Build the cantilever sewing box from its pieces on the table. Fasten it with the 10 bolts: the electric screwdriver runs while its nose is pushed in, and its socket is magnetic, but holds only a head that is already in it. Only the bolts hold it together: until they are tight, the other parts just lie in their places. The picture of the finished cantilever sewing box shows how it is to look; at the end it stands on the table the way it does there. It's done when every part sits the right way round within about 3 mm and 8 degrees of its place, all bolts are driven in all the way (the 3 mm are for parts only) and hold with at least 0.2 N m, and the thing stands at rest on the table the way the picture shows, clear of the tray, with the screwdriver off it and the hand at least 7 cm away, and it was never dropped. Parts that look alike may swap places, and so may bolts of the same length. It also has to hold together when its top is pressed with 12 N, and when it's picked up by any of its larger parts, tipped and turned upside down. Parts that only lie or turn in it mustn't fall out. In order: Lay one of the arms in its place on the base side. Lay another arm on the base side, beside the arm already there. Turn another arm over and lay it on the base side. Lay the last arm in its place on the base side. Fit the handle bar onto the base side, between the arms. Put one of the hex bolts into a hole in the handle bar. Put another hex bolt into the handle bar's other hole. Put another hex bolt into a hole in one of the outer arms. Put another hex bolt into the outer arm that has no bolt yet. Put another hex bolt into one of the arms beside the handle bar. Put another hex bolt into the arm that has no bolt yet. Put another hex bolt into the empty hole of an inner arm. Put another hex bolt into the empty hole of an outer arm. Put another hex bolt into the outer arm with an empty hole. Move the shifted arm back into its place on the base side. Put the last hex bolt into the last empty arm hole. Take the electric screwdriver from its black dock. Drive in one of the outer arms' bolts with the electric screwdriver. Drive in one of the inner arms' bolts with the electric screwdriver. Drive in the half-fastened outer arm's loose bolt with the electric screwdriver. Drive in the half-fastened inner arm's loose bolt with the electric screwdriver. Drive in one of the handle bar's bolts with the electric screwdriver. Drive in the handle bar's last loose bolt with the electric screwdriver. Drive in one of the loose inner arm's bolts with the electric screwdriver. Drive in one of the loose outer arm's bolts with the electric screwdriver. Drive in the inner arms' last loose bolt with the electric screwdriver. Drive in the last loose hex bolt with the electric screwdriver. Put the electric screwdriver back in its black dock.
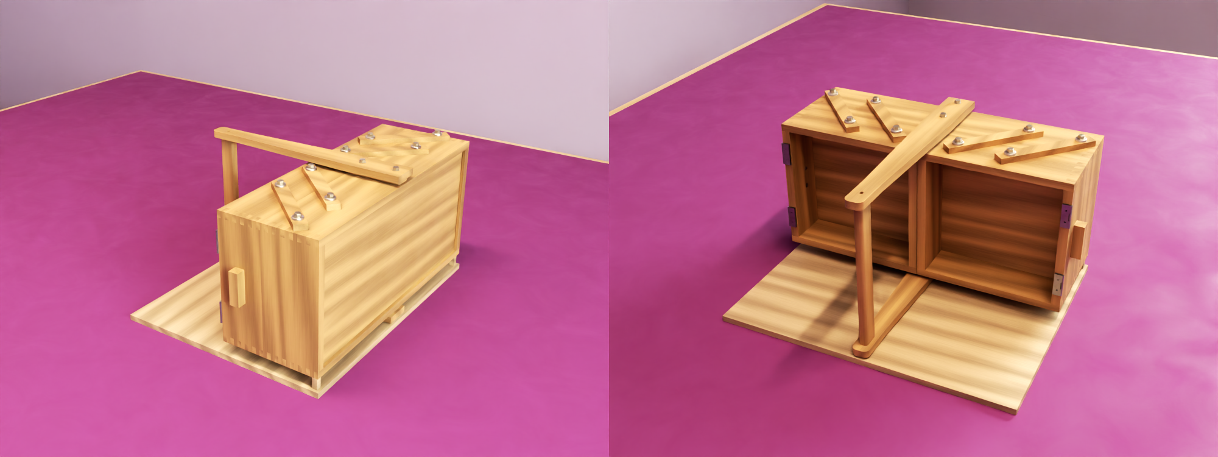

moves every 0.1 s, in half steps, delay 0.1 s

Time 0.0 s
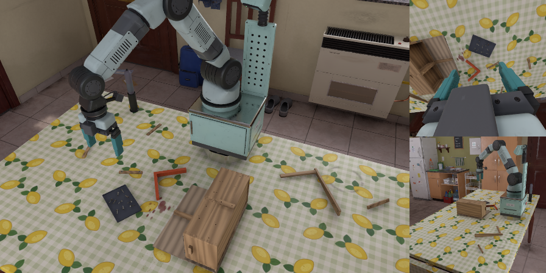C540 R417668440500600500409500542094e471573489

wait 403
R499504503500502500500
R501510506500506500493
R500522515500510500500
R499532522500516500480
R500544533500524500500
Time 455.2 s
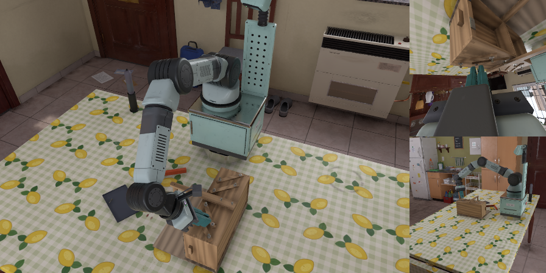C540 R494698394561575523465500594007e471612449

R523510507
R521510508
R513510505
R504508500
R502506499
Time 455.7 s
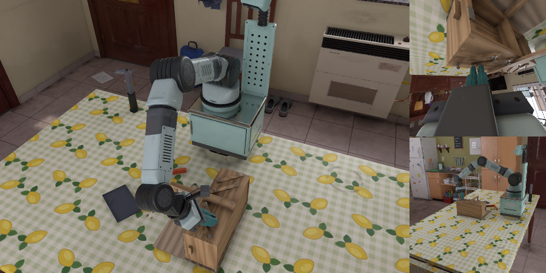C540 R499701395561575523465500594007e473611449

R500504500
R498504501
R500502500
hold
R502500499
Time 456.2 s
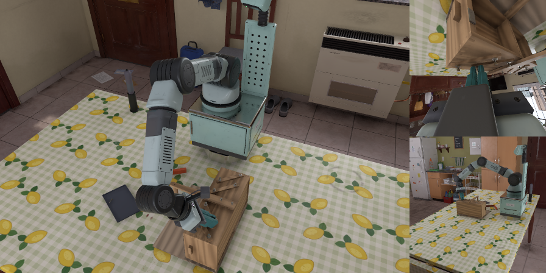C540 R499701395561575523465499594007e473612449

hold
R501502502
R500504500
R500506500
hold
hold
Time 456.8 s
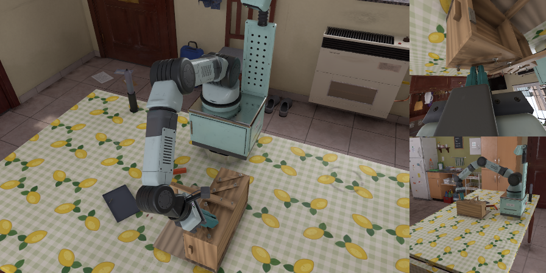C540 R499702395562575523465500594007e473612449

hold
hold
hold
R500504500
R500502500
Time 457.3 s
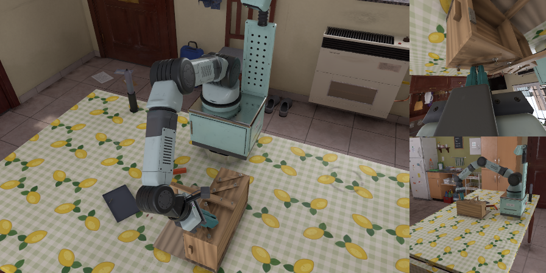C540 R499702395562575523465500594007e473612449

R500498500
R500496500
R500496500
hold
hold
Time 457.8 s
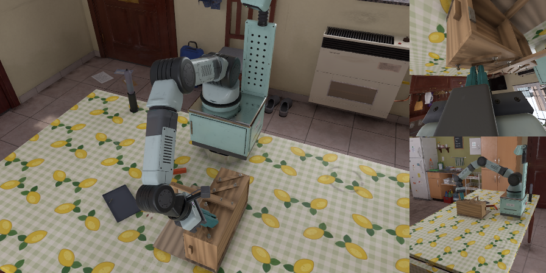C540 R499701395561575523465500594007e473611449

R500502500
hold
R498502501
R498502501
R501502502
hold
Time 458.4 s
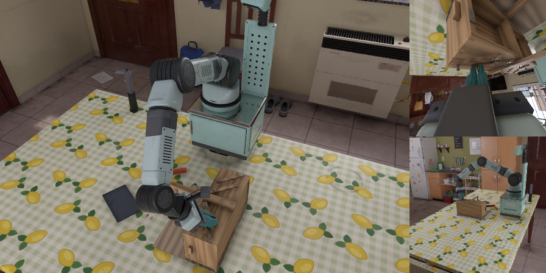C540 R499701395561575523465500594007e473612449

R502502499
R499504498
R500504500
R500504500
hold
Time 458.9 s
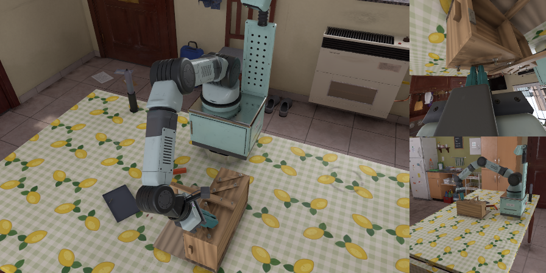C540 R499702395562575523465500594007e473612449

hold
hold
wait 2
R500502500
R500498500
R500494500
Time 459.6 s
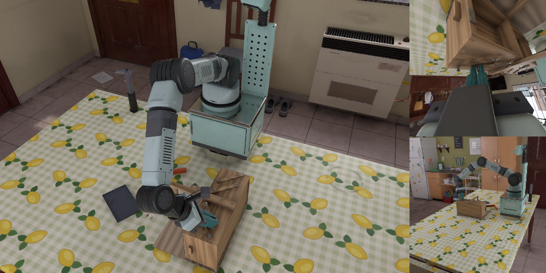C540 R499702395562575523465500594007e473612449

R499488498
R495488498
R489490496
R481492493
R479494492
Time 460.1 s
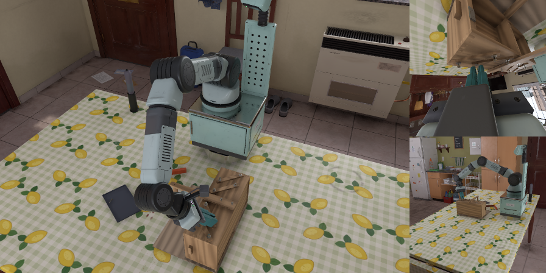C540 R498699395561575523465500594007e473611449

R479494492
R484496494
R492498497
hold
hold
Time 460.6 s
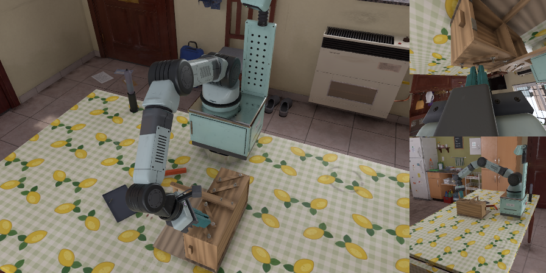C540 R494698393561575523465500594007e471613449

hold
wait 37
R503502501
R508504503
R516506506
R524508509
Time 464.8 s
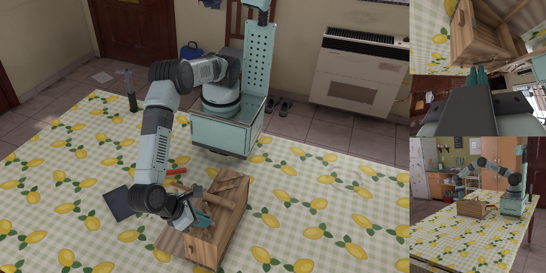C540 R494699394561575523465499594007e471613449

R524510509
R516508506
R507508501
R503506501
R500504500
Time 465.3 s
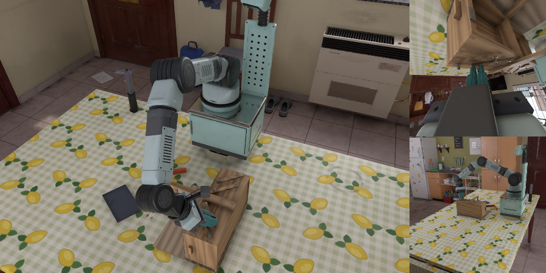C540 R499701395561575523465500594007e473611449

R498504501
hold
hold
R500500500
R501502502
hold
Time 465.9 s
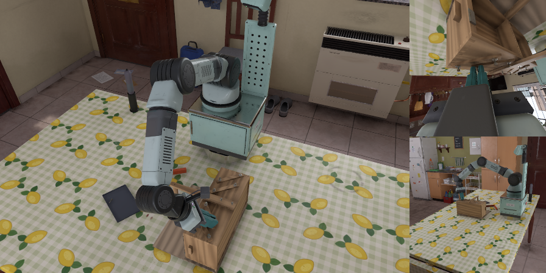C540 R499702395561575523465500594007e473612449

R500504500
hold
hold
hold
R500504500
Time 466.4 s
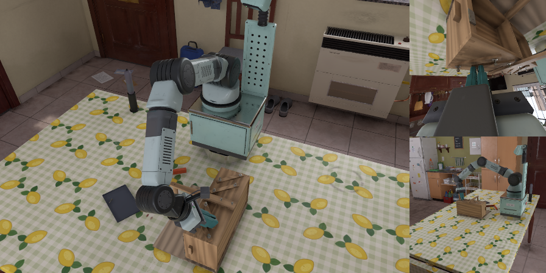C540 R499702395562575523465500594007e473612449

hold
hold
hold
R500500500
R500498500
